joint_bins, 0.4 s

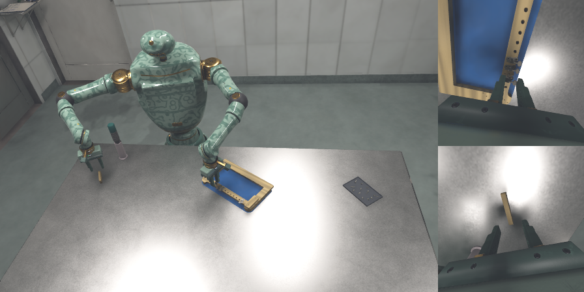R joints 85 80 -86 111 -126 94 -10, 433 -416 60, 1 1 -100, 25 -97 -1, 46. L joints 99 25 -102 65 -115 91 -122, 622 194 53, 0 2 -100, 71 -71 -2, 24. Torso joints 237. Base. Camera 1756 280 1282, -75 -3 -66, 6 99 -11

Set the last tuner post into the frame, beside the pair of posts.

128 128 128 128 128 128 128 107 127 127 128 125 128 127 127 1 128 128 128 128
